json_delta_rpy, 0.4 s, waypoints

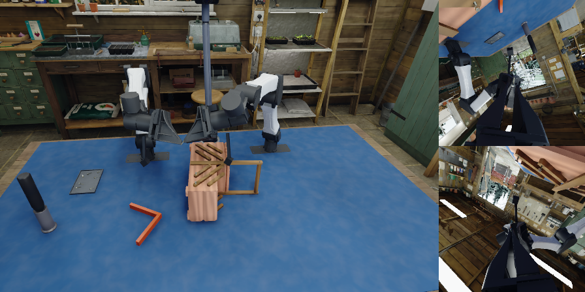R 390 -148 284, 43 90 2, -74 37 -57, 1. L 396 -115 292, -23 -92 -30, 74 -37 56, 15. Camera 1113 -134 744, -82 14 -55, 15 99 2

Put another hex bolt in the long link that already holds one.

{"right": {"position": {"x": 0.0, "y": 0.0, "z": 0.1}, "grip": 0.00}, "left": {"position": {"x": 0.6, "y": -2.4, "z": 1.4}, "rotation": {"roll": -0.2, "pitch": -0.2, "yaw": -0.1}}}
